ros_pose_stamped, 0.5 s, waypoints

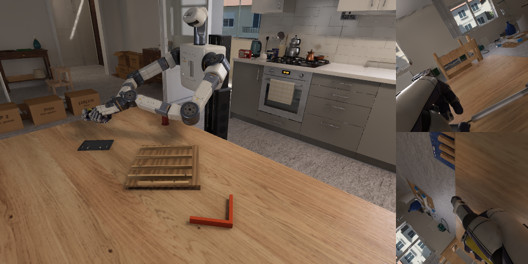R 763 -177 104, 90 -20 39, 33 -28 -90, 0, tips 68 93 80, 22 46 86, 5 42 82, -11 40 79, -29 46 76. L 717 31 81, 46 -21 -86, -88 -1 -47, 5, tips 18 -33 106, 18 -61 108, 6 -43 74, -10 -40 66, -21 -39 59. Base. Camera 917 1240 564, -52 -74 -43, -82 57 1
right_pose: {position: {x: 0.7627, y: -0.1773, z: 0.1045}, orientation: {x: -0.385, y: 0.394, z: -0.700, w: 0.455}}
right_gripper: {position: 0.0000}
right_thumb: {thumb_x: 0.0681, thumb_y: 0.0935, thumb_z: 0.0795}
right_index: {index_x: 0.0216, index_y: 0.0459, index_z: 0.0857}
right_middle: {middle_x: 0.0048, middle_y: 0.0425, middle_z: 0.0823}
right_ring: {ring_x: -0.0111, ring_y: 0.0405, ring_z: 0.0793}
right_little: {little_x: -0.0287, little_y: 0.0457, little_z: 0.0758}
left_pose: {position: {x: 0.7173, y: 0.0314, z: 0.0811}, orientation: {x: -0.667, y: 0.697, z: -0.244, w: 0.095}}
left_gripper: {position: 0.0046}
left_thumb: {thumb_x: 0.0176, thumb_y: -0.0328, thumb_z: 0.1063}
left_index: {index_x: 0.0180, index_y: -0.0614, index_z: 0.1081}
left_middle: {middle_x: 0.0062, middle_y: -0.0434, middle_z: 0.0743}
left_ring: {ring_x: -0.0099, ring_y: -0.0401, ring_z: 0.0660}
left_little: {little_x: -0.0210, little_y: -0.0386, little_z: 0.0593}
base: {forward: 0.0000, left: 0.0000, turn_left: 0.000}

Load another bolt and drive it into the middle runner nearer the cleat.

right_pose: {position: {x: 0.7215, y: -0.0725, z: 0.1622}, orientation: {x: -0.405, y: 0.145, z: -0.728, w: 0.534}}
right_thumb: {thumb_x: 0.0652, thumb_y: 0.0947, thumb_z: 0.0808}
right_index: {index_x: 0.0216, index_y: 0.0446, index_z: 0.0813}
right_middle: {middle_x: 0.0048, middle_y: 0.0417, middle_z: 0.0764}
right_ring: {ring_x: -0.0112, ring_y: 0.0415, ring_z: 0.0743}
right_little: {little_x: -0.0288, little_y: 0.0452, little_z: 0.0740}
left_pose: {position: {x: 0.6907, y: 0.1061, z: 0.0883}, orientation: {x: -0.632, y: 0.754, z: -0.168, w: 0.065}}
left_thumb: {thumb_x: 0.0175, thumb_y: -0.0327, thumb_z: 0.1063}
left_index: {index_x: 0.0184, index_y: -0.0610, index_z: 0.1081}
left_middle: {middle_x: 0.0066, middle_y: -0.0431, middle_z: 0.0744}
left_ring: {ring_x: -0.0100, ring_y: -0.0400, ring_z: 0.0662}
left_little: {little_x: -0.0208, little_y: -0.0386, little_z: 0.0593}
base: {forward: 0.0000, left: 0.0002, turn_left: 0.000}
